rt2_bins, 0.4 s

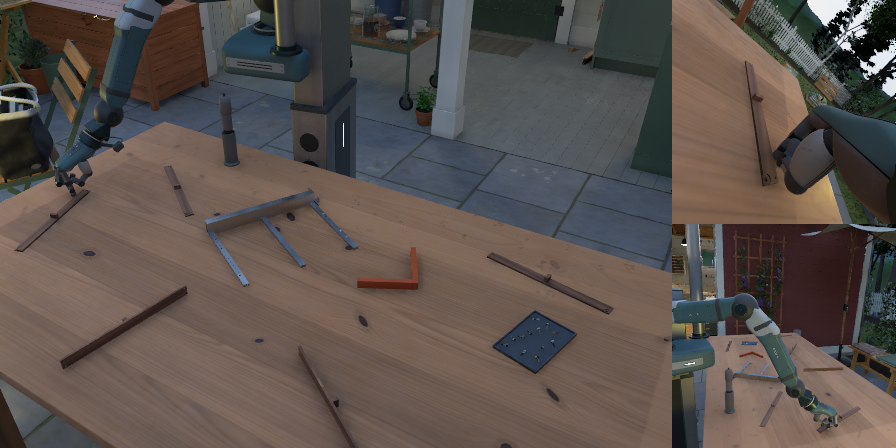R 410 578 14, 9 13 -99, 53 84 16, 0, tips 21 44 81, 18 47 124, 6 44 75. Base. Camera -791 1693 880, 30 -78 -55, -93 -36 -1

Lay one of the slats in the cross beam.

0 92 126 128 128 129 139 255 128 128 128 128 128 128 128 128 128 128 128 128
